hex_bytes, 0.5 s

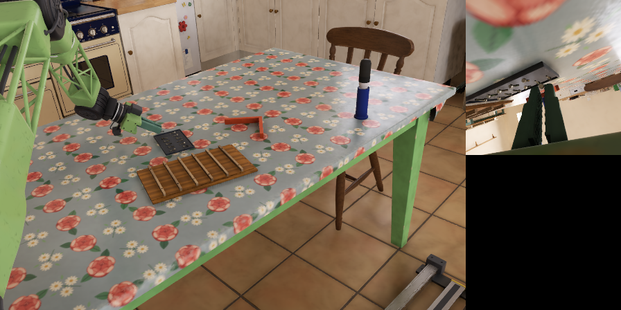R -286 605 1249, 77 58 25, -22 -11 97, 7. Base. Camera 633, -4 50 87, 100 7 0

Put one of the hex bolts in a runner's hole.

6E863C746888B0C7FCFEE800800800
